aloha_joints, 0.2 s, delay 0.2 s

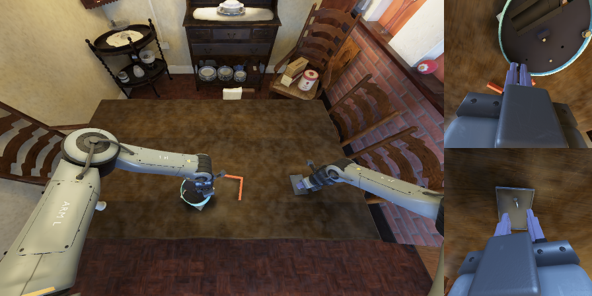R joints 76 59 -123 83 -41 -2 -83, 432 -448 54, 6 2 -100, -33 95 0, 34. L joints 87 13 -126 100 -54 -9 -75, 390 71 116, 0 0 -100, 94 35 0, 7. Torso joints 765. Base. Head 0 62. Camera 224 0 880, 47 0 -88, 0 -100 0
[1.511, 0.233, -2.195, 1.738, -0.946, -0.157, -1.309, 0.08, 1.326, 1.024, -2.151, 1.448, -0.712, -0.041, -1.457, 0.36, 0.765, 0.000, 0.000, 0.000, 0.000, 1.081]

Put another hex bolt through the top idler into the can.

[1.503, 0.228, -2.197, 1.728, -0.942, -0.159, -1.313, 0.00, 1.326, 1.025, -2.151, 1.448, -0.712, -0.041, -1.457, 0.36, 0.765, 0.000, 0.000, 0.000, 0.000, 1.081]
